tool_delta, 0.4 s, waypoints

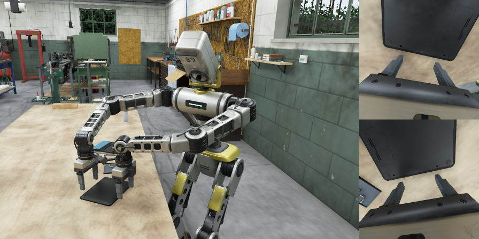R -385 605 1077, 2 100 4, -34 5 -94, 80. L -212 605 1015, 2 100 4, 34 -4 94, 80. Base. Camera 1395, 1 28 96, 100 -2 0

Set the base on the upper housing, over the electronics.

R501500506500500500500 L501499505500500499500 B500500500
